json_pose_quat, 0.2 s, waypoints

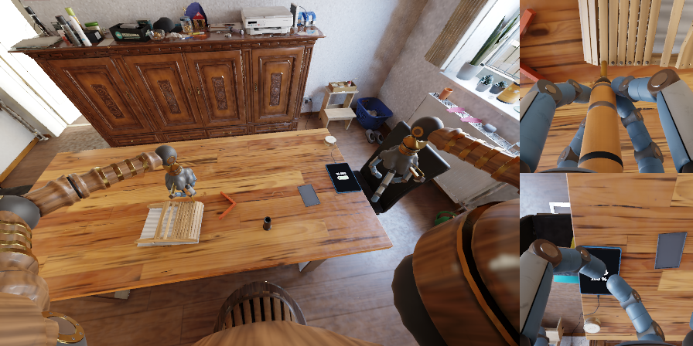R 517 -632 319, 1 -1 -100, 70 71 0, 9, tips 0 -15 163, 146 0 158, 0 14 163, -146 0 158. L 669 287 177, 3 0 -100, -63 78 -1, 18, tips 0 21 178, 20 -16 177, -10 -16 176, -14 9 176. Base. Camera 111 -13 991, 61 -9 -79, -14 -99 0
{"right": {"position": [0.517, -0.632, 0.319], "rotation": [0.004, 0.380, 0.925, -0.003], "gripper": 0.009, "thumb": [0.000, -0.015, 0.163], "index": [0.146, 0.000, 0.158], "middle": [0.000, 0.014, 0.163], "ring": [-0.146, 0.000, 0.158]}, "left": {"position": [0.669, 0.287, 0.177], "rotation": [0.013, -0.335, 0.942, -0.003], "gripper": 0.018, "thumb": [0.000, 0.021, 0.178], "index": [0.020, -0.016, 0.177], "middle": [-0.010, -0.016, 0.176], "ring": [-0.014, 0.009, 0.176]}, "base": [0.000, 0.000, 0.000]}

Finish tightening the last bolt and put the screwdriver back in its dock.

{"right": {"position": [0.518, -0.632, 0.318], "rotation": [0.002, 0.380, 0.925, -0.004], "gripper": 0.010, "index": [0.145, 0.000, 0.158], "middle": [0.000, 0.015, 0.163]}, "left": {"position": [0.668, 0.286, 0.176], "rotation": [0.005, -0.336, 0.942, -0.005], "gripper": 0.002, "thumb": [0.000, 0.011, 0.172], "index": [0.002, -0.003, 0.168], "middle": [-0.002, -0.004, 0.169], "ring": [-0.001, 0.001, 0.168]}}
